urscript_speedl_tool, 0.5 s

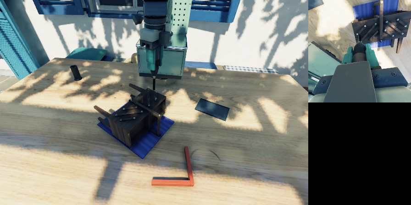R 5 244 486, 1 100 -1, -60 0 -80, 32. Camera 502, 1 66 75, 100 -1 0

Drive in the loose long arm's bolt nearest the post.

speedl(in_tool([0.024, -0.026, 0.019, 0.00, 0.00, 0.00]), a=5)
rq_move(194)
